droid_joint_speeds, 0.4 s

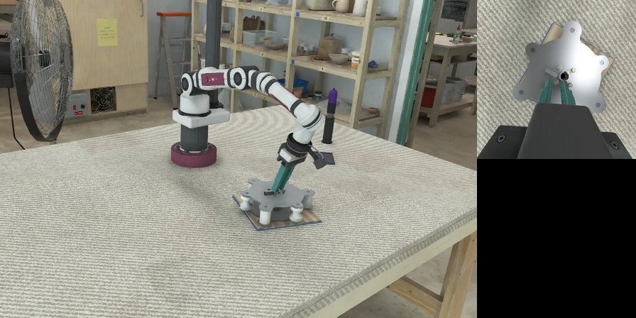R joints 3 69 37 -41 115 134, 483 -35 850, -34 -3 -94, -9 100 0, 16. Camera 1332 -920 1419, -70 60 -37, 63 77 6

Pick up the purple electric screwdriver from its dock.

[-0.09, -0.61, 1.04, 0.32, -0.68, 0.19, 0.74]
